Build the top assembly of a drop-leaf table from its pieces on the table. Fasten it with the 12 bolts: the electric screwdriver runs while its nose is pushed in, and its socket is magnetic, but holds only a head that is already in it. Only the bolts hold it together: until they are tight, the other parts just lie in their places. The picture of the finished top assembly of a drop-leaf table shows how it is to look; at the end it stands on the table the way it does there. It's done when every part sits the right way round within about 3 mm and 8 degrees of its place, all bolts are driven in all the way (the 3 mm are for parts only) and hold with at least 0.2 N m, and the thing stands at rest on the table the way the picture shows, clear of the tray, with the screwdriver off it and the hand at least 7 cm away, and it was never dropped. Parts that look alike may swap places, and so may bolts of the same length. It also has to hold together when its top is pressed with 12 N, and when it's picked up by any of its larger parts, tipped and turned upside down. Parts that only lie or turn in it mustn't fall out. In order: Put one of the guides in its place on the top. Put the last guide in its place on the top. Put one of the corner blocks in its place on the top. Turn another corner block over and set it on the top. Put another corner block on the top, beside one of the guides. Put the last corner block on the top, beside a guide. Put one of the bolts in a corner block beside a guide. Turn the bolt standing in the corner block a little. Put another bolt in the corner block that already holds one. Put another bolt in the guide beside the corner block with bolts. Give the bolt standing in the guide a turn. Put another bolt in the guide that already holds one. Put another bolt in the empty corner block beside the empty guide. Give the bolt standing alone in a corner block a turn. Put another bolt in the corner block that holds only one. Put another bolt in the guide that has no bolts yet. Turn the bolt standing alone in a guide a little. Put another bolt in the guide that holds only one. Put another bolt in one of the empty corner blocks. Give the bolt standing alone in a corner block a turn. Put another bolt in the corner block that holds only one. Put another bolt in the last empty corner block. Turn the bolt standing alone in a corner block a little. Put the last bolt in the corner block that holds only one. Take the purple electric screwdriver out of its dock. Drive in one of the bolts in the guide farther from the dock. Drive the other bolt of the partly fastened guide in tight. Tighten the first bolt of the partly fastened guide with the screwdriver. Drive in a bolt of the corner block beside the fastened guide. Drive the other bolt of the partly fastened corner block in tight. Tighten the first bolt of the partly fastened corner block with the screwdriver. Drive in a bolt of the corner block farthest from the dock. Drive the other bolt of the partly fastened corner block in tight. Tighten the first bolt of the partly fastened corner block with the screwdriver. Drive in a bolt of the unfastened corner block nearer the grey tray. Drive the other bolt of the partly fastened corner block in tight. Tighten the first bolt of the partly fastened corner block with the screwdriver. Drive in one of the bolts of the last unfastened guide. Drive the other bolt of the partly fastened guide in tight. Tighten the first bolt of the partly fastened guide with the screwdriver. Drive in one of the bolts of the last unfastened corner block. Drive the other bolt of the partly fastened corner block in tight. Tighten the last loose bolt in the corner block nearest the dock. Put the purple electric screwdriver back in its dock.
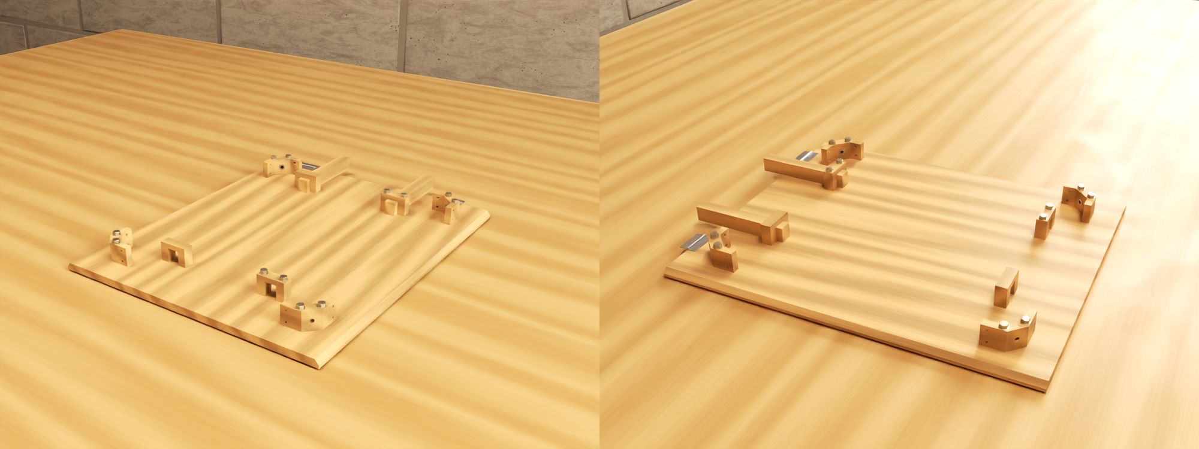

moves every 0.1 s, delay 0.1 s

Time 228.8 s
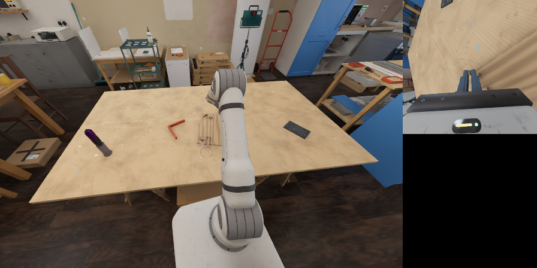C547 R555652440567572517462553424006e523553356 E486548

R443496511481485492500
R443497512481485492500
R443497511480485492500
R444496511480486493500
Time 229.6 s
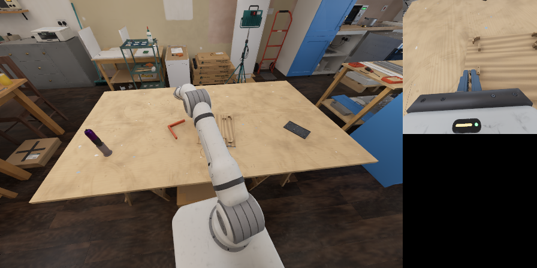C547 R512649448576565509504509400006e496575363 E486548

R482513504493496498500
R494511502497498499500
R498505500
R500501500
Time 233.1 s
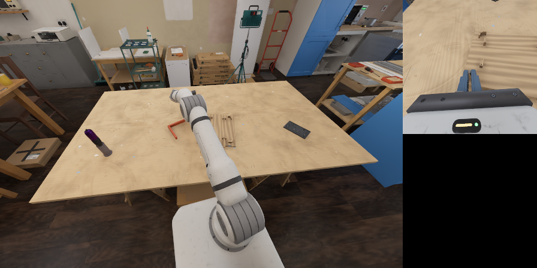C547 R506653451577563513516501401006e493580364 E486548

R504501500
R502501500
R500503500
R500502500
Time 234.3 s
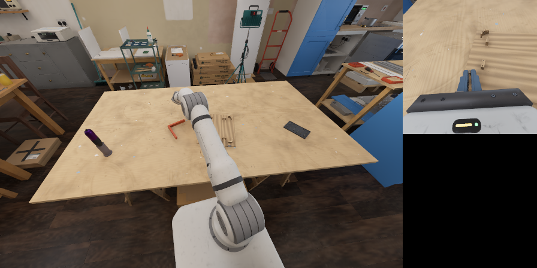C547 R508656451576563516518503402006e494578364 E486548

hold
hold
R500500500
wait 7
R500501500
R500502500500500500514
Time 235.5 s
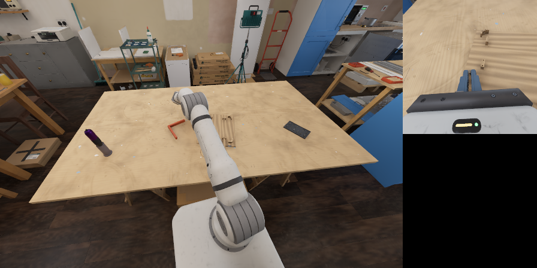C547 R508656451576563516518503402006e494579364 E486548

R500503500500500500507
hold
hold
hold
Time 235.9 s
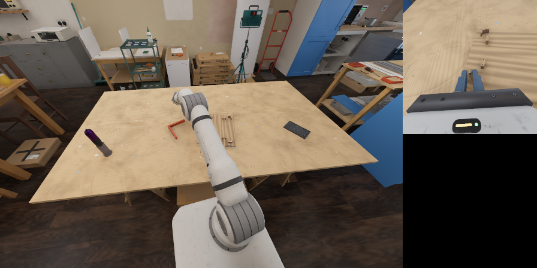C547 R508657451576563516518503402013e494579364 E486548

R500498500
R500495500
R500493500499500502500
R500494500499500505500
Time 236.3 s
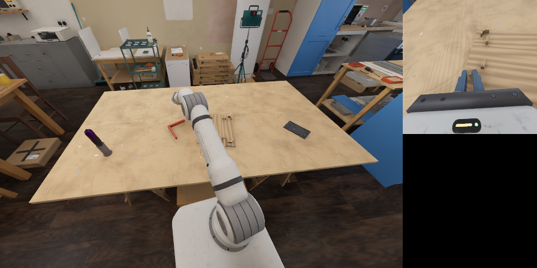C547 R508656451576563516518503402013e494579364 E486548

R500496500498500509500
R500499499497500514500
R500500499497500517500
R500500500497501518500
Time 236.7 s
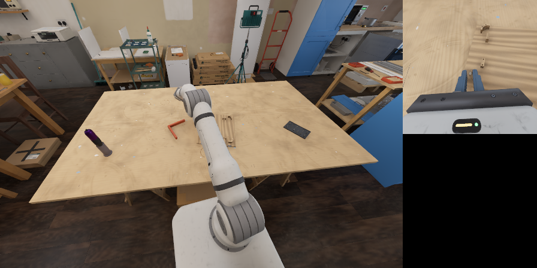C547 R508655451568572514518502402013e497574363 E486548

R499500500496501518500
R499501500496500519500
R499501500496500519500
R499500499496501518500
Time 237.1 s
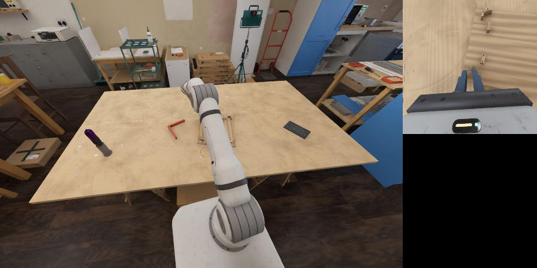C547 R508655451545589509517502401013e503569363 E486548

R499500500496501518500
R499500500497500518500
R500500500497500519500
R500501499496500518500
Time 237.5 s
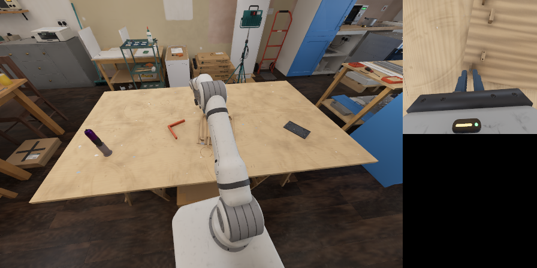C547 R507656451521598505516501401013e510566363 E486548

R500500500497501516500
R500500500498501513500
R499499500498500508500
hold
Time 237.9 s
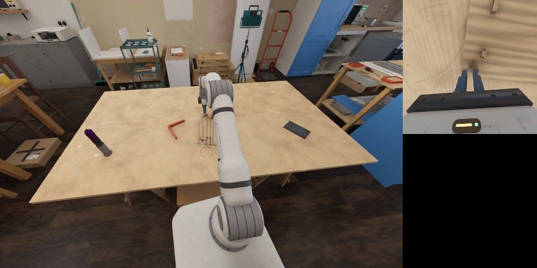C547 R508656451501600501515501401013e517565364 E486548

R500500500500500501500
hold
hold
hold
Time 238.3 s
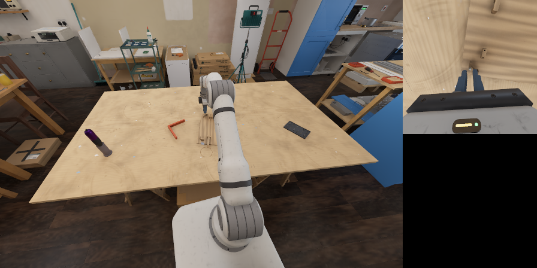C547 R508656451499600500515500401013e518565364 E486548

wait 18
R500502499
R500505499
R500507499
R500507500
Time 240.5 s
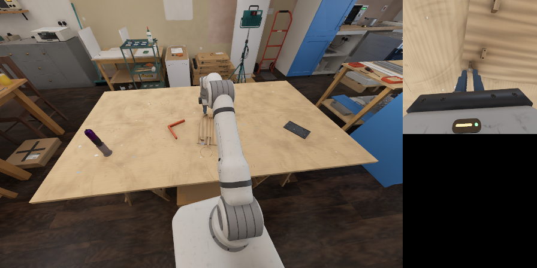C547 R508657451499600500515500401013e518566364 E486548

R500506500
R500504500
R500502500
hold
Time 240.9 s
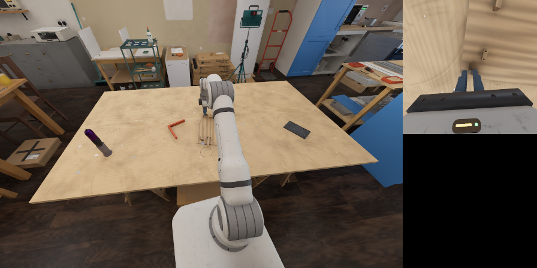C547 R508659451499600500515500401013e518567365 E486548

R500500500500500500487
hold
hold
hold
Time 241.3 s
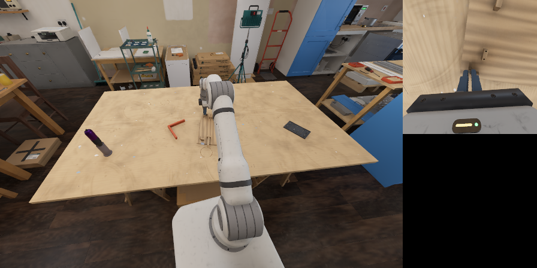C547 R508660451499600500515500401006e518567365 E486548

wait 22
R500500499501500501500
R500499499504500503500
R501499499506500503500
R500500500
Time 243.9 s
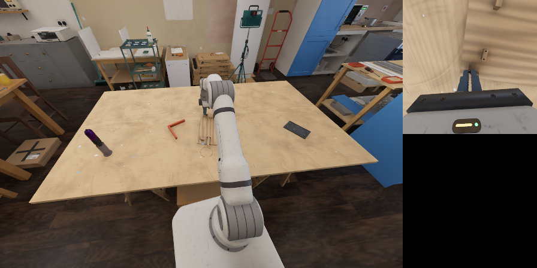C547 R508660451497600502515503401006e518565364 E486548

hold
hold
hold
hold
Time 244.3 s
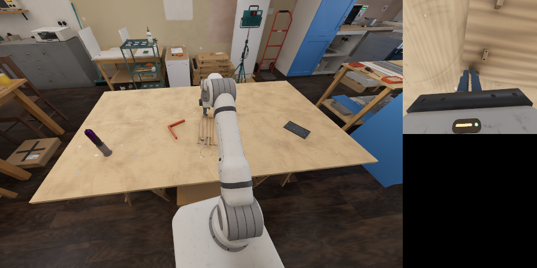C547 R507660451496600506515506401006e519563363 E486548

hold
R500501499
hold
R501501499
hold
R501500500
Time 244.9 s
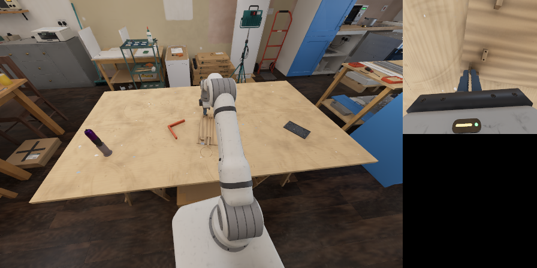C547 R508660451496600506515506401006e519563363 E486548

hold
R501500501
hold
R500500501
hold
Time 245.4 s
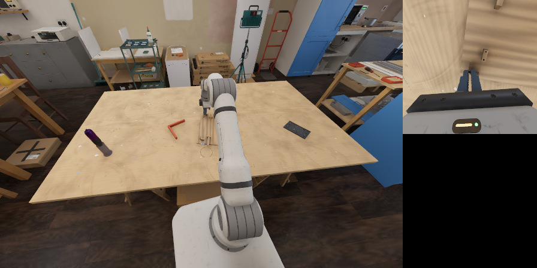C547 R508660451496600505515506401006e519563363 E486548

R499500500
R499500499
hold
R500500499
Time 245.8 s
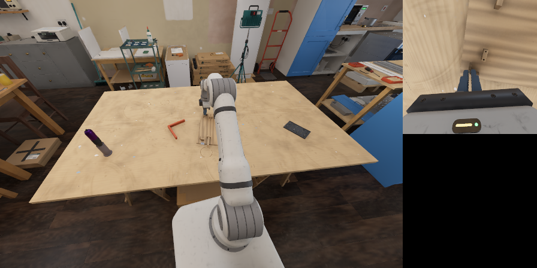C547 R508660451496600506515506401006e519563363 E486548

R501500499
hold
R501500500
R501501501
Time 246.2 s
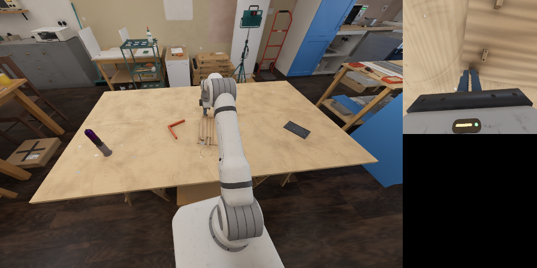C547 R508660451496600506515507401006e519563363 E486548

R500501501500500500500
hold
R500500500
hold
hold
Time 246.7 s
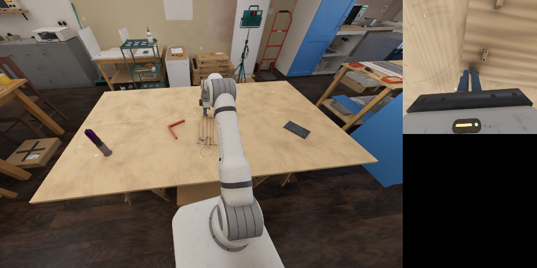C547 R508660451496600506515506401006e519563363 E486548

hold
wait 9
R500501500500506500500
R500502501501514499500
R500502501501519499500
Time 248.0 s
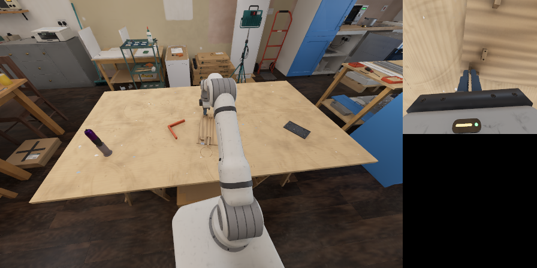C547 R508660451496600506509507401006e519563363 E486548

R500502501501520500500
R501502501500520500500
R501502501500520500500
R501502501500520500500
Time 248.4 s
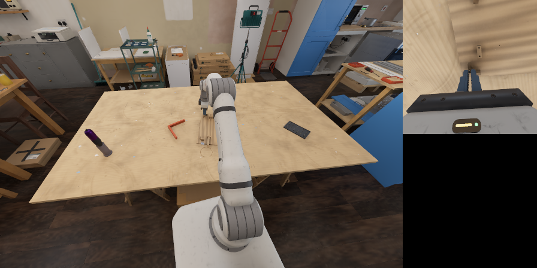C547 R508660451499600508482507402006e518563363 E486548

R501502501500520500500
R501502501500520500500
R501502501500519500500
R501502500500520500500
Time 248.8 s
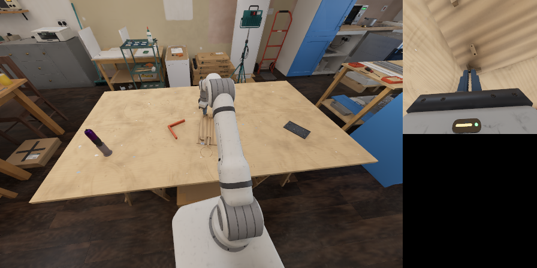C547 R508660451500600508455507411006e517563363 E486548

R501502500499520500500
R501502500499520500500
R501502501500520500500
R501502500500520500500
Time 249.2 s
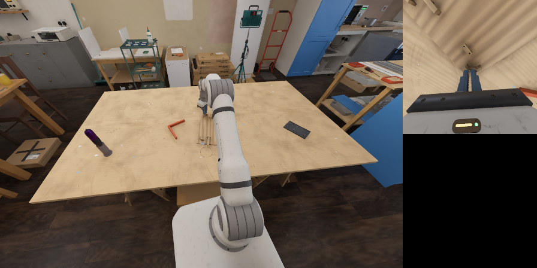C547 R508660452502600507432507427006e517564363 E486548

R501502500500520500500
R501502500500520500500
R501502500500520500500
R501502500499520500500
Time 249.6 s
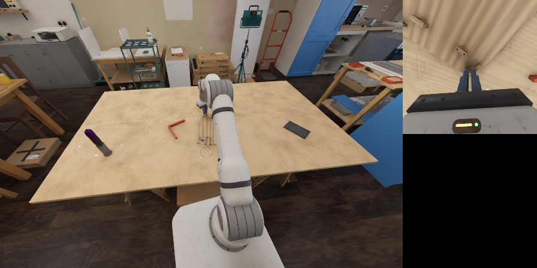C547 R508660452504600507415507448006e517565364 E486548

R501502500499520500500
R501502500500520500500
R501502500500520500500
R501502500500520500500
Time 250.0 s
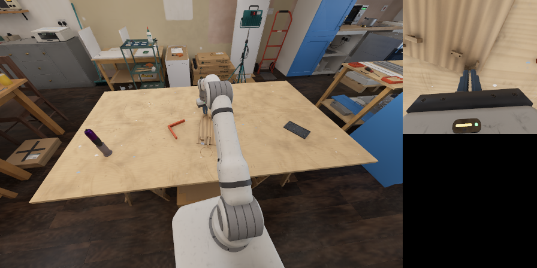C547 R508660452506600505404507474006e516567365 E486548

R501502500500520500500
R501502500500520500500
R501502500500520501500
R501502500500520501500
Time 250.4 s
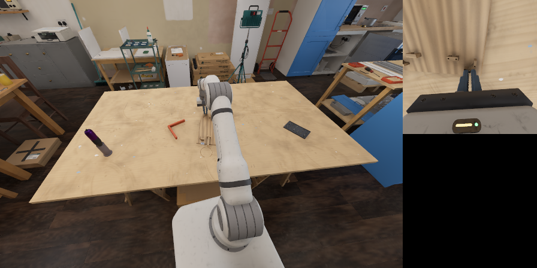C547 R509660452507600503400507501006e516568365 E486548

R501502499500520500500
R501502499500520500500
R501501499500519500500
R501500500500513500500
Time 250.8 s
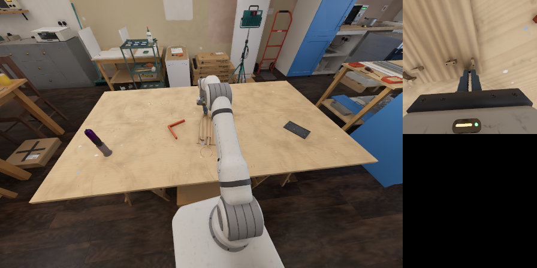C547 R509660452507600501403506525006e516569366 E486548

R500499500499506500500
hold
hold
hold
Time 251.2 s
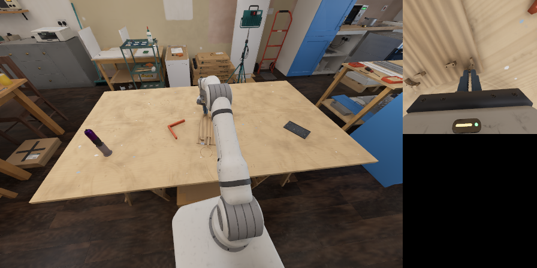C547 R509660452507600500407507536006e517570366 E486548

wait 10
R501499500501502500500
R501500499501509500500
R501501499500515500500
R500501499499519500500
R500502499500519500500
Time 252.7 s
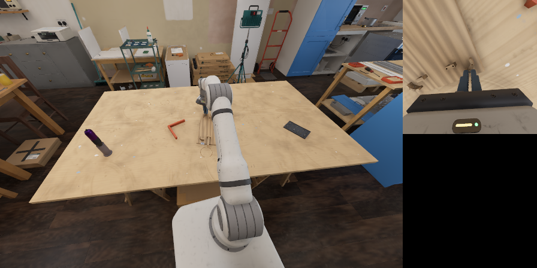C547 R509660452507600500410506544006e517570366 E486548

R500502498500519500500
R500502498500519500500
R501502498499520500500
R501502498500520500500
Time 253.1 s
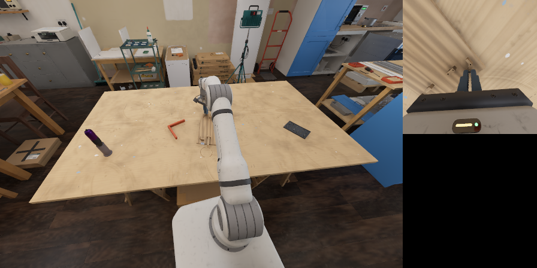C547 R509660452507600498427506568006e517571367 E486548

R501502499500519501500
R501502499500519500500
R500502499499519500500
R500502499500520500500
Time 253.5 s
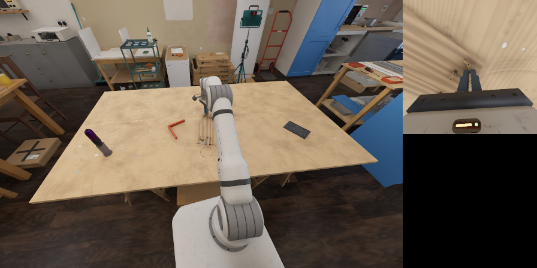C547 R510660451505600496449506586006e518572367 E486548

R500502499500520500500
R500502498500519500500
R500502498500519500500
R500502498500519500500
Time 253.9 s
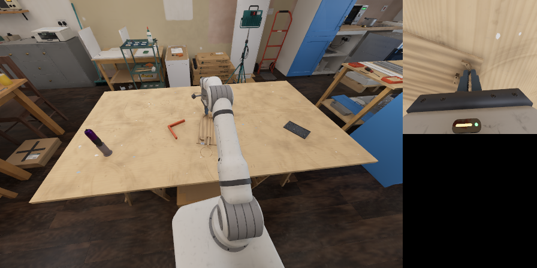C547 R510660451504600494474506596006e518572367 E486548

R500502498500520500500
R500502498500520500500
R500502498500519500500
R499502499499519500500
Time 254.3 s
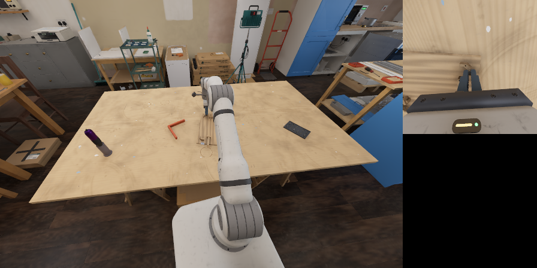C547 R510660451502600494501506600006e519571367 E486548

R499502499499519500500
R499502498500520500500
R499502498500520500500
R499502499500519501500
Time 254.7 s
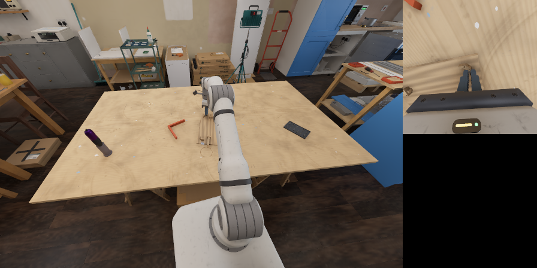C547 R510660451501600493528506596006e519571367 E486548

R499502499500519501500
R499502499500519500500
R499502499500519500500
R499502499500519500500
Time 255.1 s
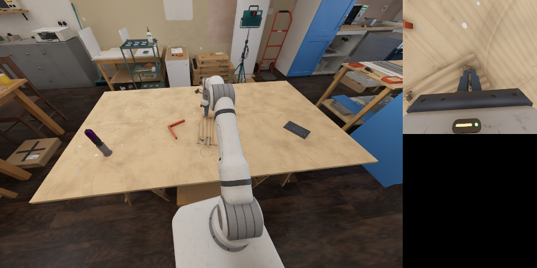C547 R510660450498600494553507585006e520570367 E486548

R499502499500520500500
R499502499500520500500
R499502499500519500500
R499502500500519500500
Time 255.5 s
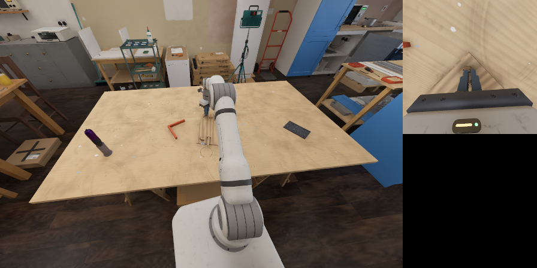C547 R509660450496600494574507567006e520569366 E486548

R499501500499519500500
R499500500500518500500
R499499500500511500500
R499498500
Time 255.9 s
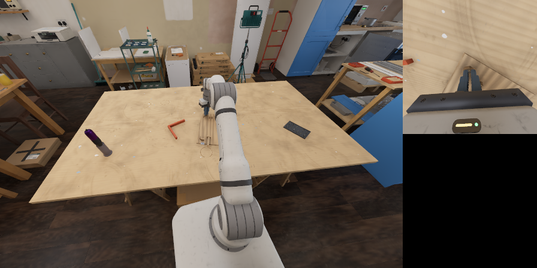C547 R509660450495600494587507548006e521568366 E486548

hold
R500497500501500500500
R500498500
hold
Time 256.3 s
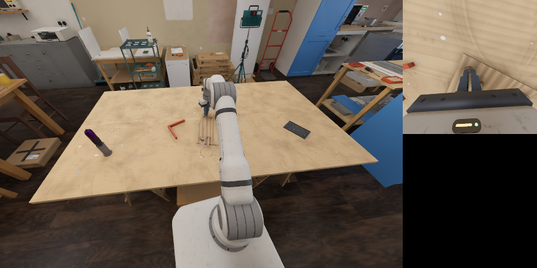C547 R509660450495600495590507542006e520568366 E486548

hold
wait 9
R500500500
R500501500
hold
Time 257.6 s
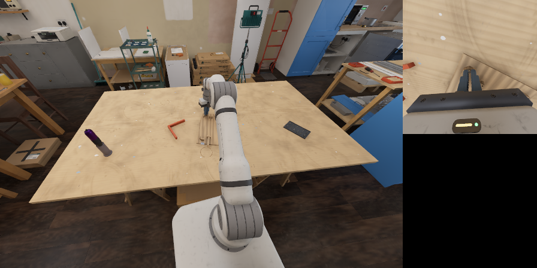C547 R509659450495600495590507542006e520568365 E486548

R500500500500500500514
R500499500500500500505
hold
hold
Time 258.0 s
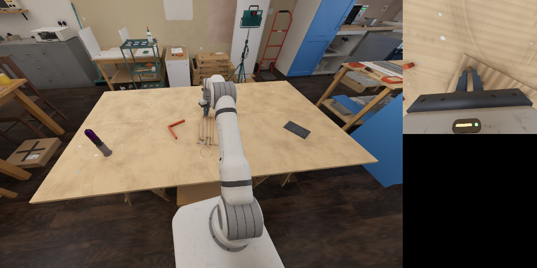C547 R509660450495600495590507542014e520568366 E486548

hold
hold
hold
hold
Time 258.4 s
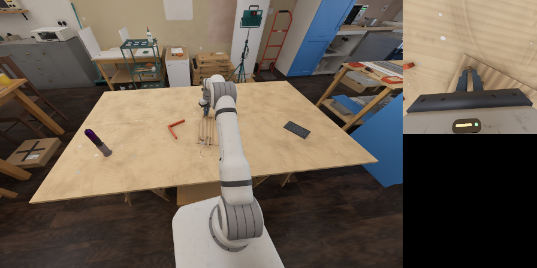C547 R509660450495600495590507542011e520568366 E486548

hold
hold
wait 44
R501499499500500500504
R504492499500499500500
